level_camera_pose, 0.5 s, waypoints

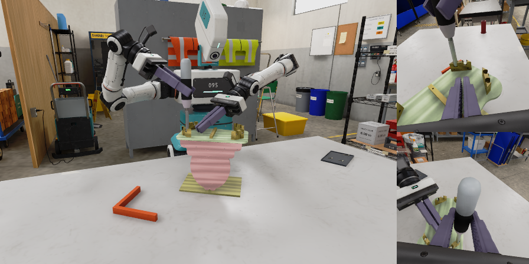R -30 85 763, 81 55 -19, -23 0 -97, 32. L 7 214 811, -70 49 -52, -60 0 80, 4. Base. Camera 409, 0 27 96, 100 0 0
R493521441581555481477500403032 L502554453430549448440500580004 B500500500

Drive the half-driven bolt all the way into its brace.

R493523440581556482477501403000 L502555453431550448440500580007
